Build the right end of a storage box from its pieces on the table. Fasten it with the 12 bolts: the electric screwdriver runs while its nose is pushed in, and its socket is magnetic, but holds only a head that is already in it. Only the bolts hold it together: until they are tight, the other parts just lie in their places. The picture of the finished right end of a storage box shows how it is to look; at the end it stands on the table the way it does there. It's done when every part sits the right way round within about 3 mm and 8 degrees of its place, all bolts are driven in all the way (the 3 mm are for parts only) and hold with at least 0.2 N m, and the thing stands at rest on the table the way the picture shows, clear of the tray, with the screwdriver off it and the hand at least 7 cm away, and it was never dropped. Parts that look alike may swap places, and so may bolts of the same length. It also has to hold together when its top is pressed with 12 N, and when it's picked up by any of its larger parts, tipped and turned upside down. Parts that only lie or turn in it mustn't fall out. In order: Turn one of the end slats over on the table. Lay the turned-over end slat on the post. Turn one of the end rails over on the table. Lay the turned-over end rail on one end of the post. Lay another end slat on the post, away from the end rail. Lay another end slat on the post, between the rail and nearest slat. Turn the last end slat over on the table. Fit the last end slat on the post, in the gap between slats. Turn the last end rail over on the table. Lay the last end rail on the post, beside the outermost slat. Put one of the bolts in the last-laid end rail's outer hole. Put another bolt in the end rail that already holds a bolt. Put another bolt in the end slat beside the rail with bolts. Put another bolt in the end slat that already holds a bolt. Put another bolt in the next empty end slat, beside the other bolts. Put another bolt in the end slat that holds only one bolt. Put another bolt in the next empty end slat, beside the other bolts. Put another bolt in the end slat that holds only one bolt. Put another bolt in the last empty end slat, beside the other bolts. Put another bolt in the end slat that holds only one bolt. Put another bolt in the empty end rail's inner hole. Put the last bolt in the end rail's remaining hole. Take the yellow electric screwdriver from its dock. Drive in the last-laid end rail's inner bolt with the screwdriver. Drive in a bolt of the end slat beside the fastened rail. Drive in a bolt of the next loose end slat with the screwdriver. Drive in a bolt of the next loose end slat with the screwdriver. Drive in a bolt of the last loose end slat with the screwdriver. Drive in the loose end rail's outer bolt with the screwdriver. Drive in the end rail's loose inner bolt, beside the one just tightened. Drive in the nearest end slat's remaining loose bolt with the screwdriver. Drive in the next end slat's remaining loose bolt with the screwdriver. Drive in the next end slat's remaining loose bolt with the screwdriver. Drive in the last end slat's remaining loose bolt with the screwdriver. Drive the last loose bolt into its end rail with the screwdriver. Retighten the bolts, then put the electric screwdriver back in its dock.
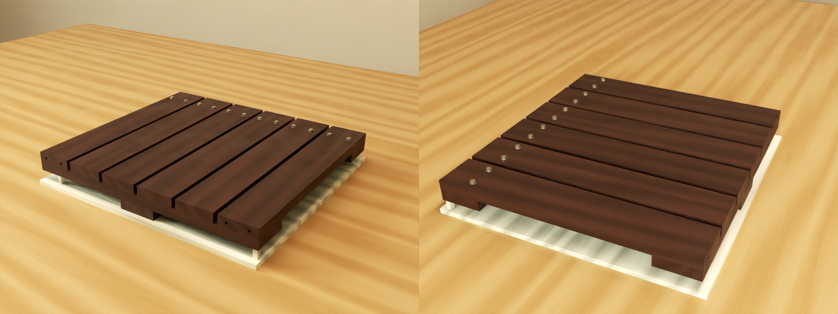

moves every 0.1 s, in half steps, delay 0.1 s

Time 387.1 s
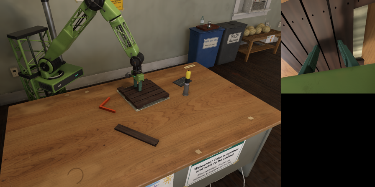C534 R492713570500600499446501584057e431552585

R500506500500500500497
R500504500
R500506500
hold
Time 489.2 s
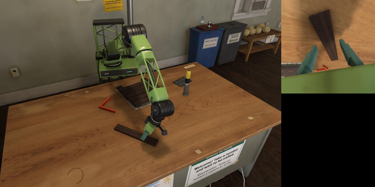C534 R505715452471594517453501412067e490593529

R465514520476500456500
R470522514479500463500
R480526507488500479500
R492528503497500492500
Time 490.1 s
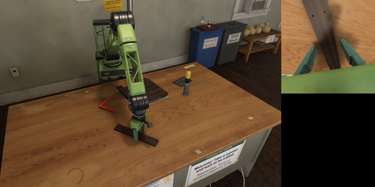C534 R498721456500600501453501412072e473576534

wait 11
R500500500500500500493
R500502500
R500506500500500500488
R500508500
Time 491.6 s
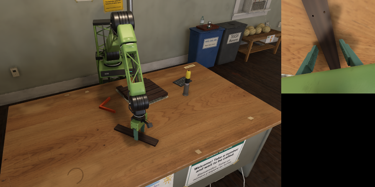C534 R498721456500600501453501412060e473576534

R498508501
hold
hold
R500500500500500500460
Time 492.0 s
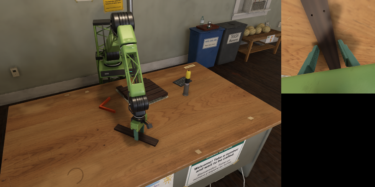C534 R498723456500600501453501412058e473577533

R500500500500500500460
R500500500500500500490
R500500500500500500490
R500494500500500500490
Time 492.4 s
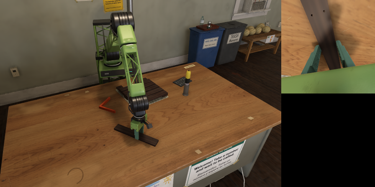C534 R498723456500600501453501412047e473577533

R499476498
R500454497
R499432498
R499416498
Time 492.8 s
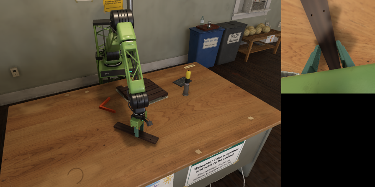C534 R498716456500600501453501412047e472574535

R498408501
R500406503
R500406503
R500404503
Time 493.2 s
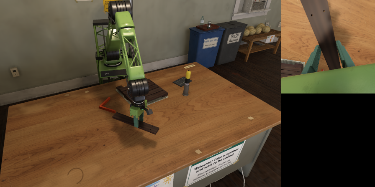C534 R497695456500600501453501412047e470564543

R500406500
R499404498
R500406497
R500406500
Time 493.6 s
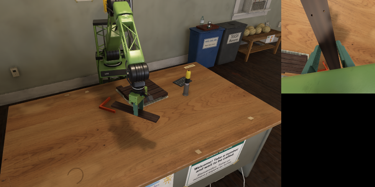C534 R497674456500600501452501412047e467555551

R502402499
R502404499
R504412499
R503426500
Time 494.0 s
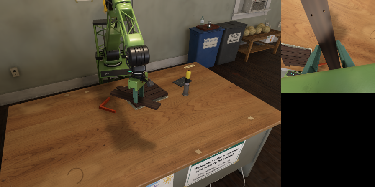C534 R498653456500600501452501412047e465548557

R502444499
R499464498
R500484500
R500496500
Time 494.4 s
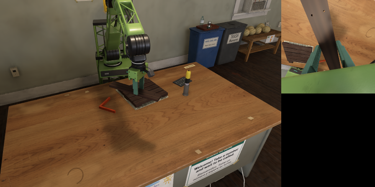C534 R498643456500600501452501412047e465545560

hold
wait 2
B500499502
B501495507
B502490515
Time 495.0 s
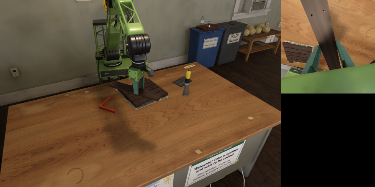C534 R498643456500600501453501412047e465545561

B504485523
B506480531
R500502500 B506474538
B506469544
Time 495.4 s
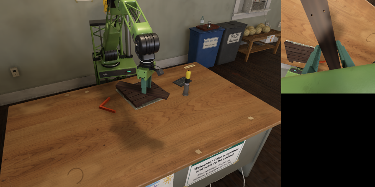C534 R509643459500600501460501408047e467545560

B506463551
B506458557
B505453563
B502448568
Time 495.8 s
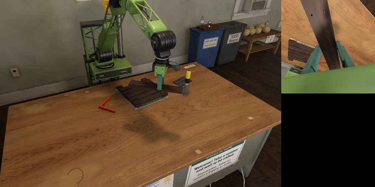C534 R529643468500600501475501403047e471545562

B500443572
B497439575
B493437578
B489435580
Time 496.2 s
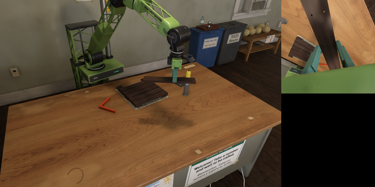C534 R548643489500600501497501400047e471545567

B485434582
B480435582
B476437582
B473439581
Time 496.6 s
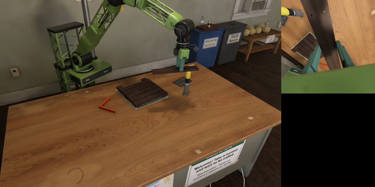C534 R559643523499600501522501403047e466545578

B470442579
B468447577
B467452574
B467457569
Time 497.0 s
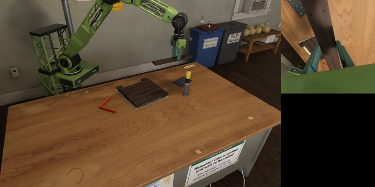C534 R558643562499600501545501411047e454545593

R499500498502500499500 B467463564
R500498500 B468468560
B471473555
B474478548
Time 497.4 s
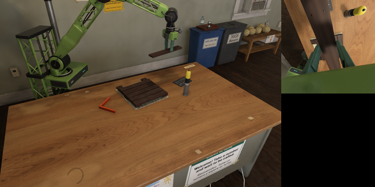C534 R548642598500600501562501421047e440545608

B478482541
B481486534
B485490526
B489493519
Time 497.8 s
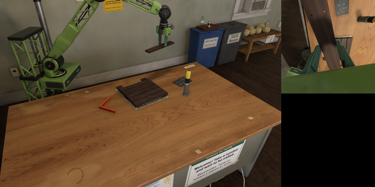C534 R539643621500600501571501429047e430545619

B494496511
hold
hold
hold
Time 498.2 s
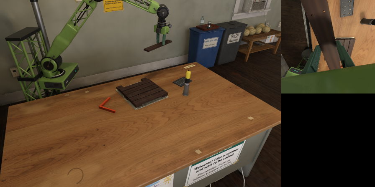C534 R537643626499600501572501431047e427545622

hold
hold
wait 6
R497502500500496500500
R489508495500486500500
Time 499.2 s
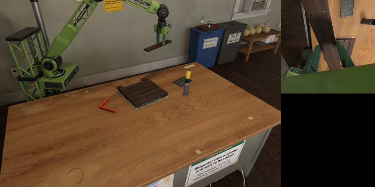C534 R537643626499600501572501431047e427545622

R481516491500474500500
R472524485500464500500
R467530481500456500500
R465530481500452500500
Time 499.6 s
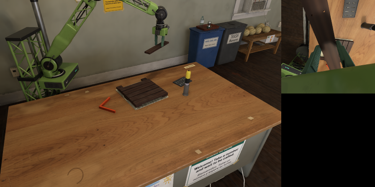C534 R533646625499600501584501446047e425543621

R465530481500450500500
R463532479500450500500
R462532481498450501500
R461532483498450501500
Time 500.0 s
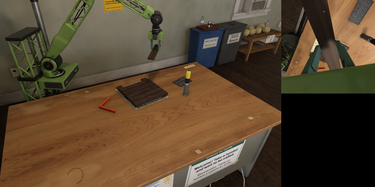C534 R525653620499600501598501481047e421540619

R463532482500452500500
R465532481501452502500
R463532482501450502500
R464534484500450500500
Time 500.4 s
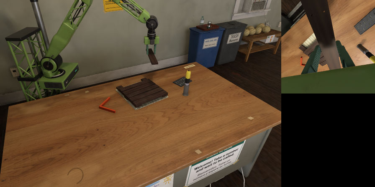C534 R517661616499600500598501519047e418538617

R464534484500452500500
R464536484500452500500
R466536483500450500500
R463532482498450501500
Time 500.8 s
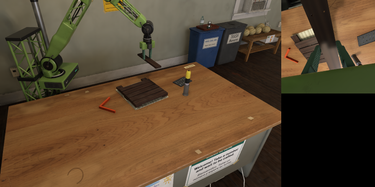C534 R509669612499600500584501554047e417537615

R463532482498452501500
R463532482500452500500
R463532482500450500500
R463532482500450500500
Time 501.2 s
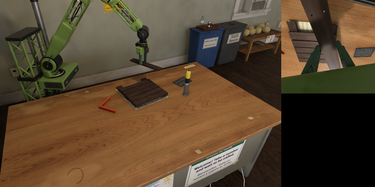C534 R500676608499600499558502582047e415536613

R462532481500450500500
R462532481500450500500
R463532482500452500500
R463534482498452501500
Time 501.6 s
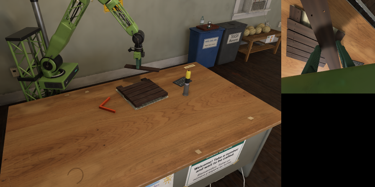C534 R492684604499600499522501597047e415535610

R465534481498450501500
R465532481500450500500
R465532481500452500500
R464532484500452500500
